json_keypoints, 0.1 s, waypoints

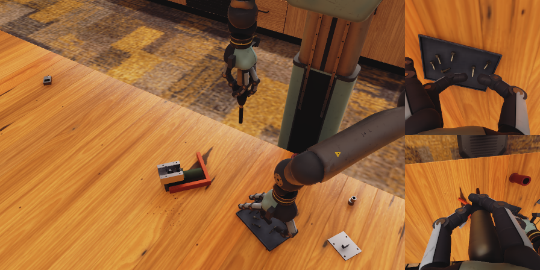R 313 -143 1025, -1 1 -100, 0 100 1, 26, tips 0 -8 144, 23 2 145, 0 35 145, -23 1 145. L 528 108 782, -1 -5 -100, 24 97 -5, 16, tips 0 18 129, 23 -102 129, 0 -16 131, -23 -102 130. Base. Camera 1122 255 1679, -61 -39 -69, -54 84 0
{"right": {"points": [313.4, -144.5, 1144.8, 312.7, -165.7, 1024.5, 312.6, -120.1, 1025.1], "thumb": [0.0, -8.1, 143.9], "index": [23.0, 2.0, 145.4], "middle": [0.0, 35.2, 145.4], "ring": [-23.0, 1.3, 145.2]}, "left": {"points": [529.9, 114.3, 902.2, 532.5, 125.6, 781.4, 523.9, 90.4, 783.3], "thumb": [0.0, 17.7, 129.0], "index": [23.0, -102.2, 129.3], "middle": [0.0, -16.3, 130.8], "ring": [-23.0, -102.2, 129.5]}, "base": [0.0, 0.0, 0.000]}

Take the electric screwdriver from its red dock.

{"right": {"points": [313.0, -144.5, 1145.8, 312.3, -158.6, 1025.6, 312.3, -127.3, 1026.1], "thumb": [0.0, 11.7, 131.9], "index": [23.0, -0.4, 145.2], "middle": [0.0, 14.0, 139.7], "ring": [-23.0, -0.3, 144.7]}, "left": {"points": [521.4, 112.1, 896.1, 523.0, 123.7, 775.3, 516.8, 88.0, 777.2], "index": [23.0, -101.4, 129.6], "middle": [0.0, -16.7, 130.6], "ring": [-23.0, -102.5, 129.3]}, "base": [-0.2, 0.0, 0.000]}
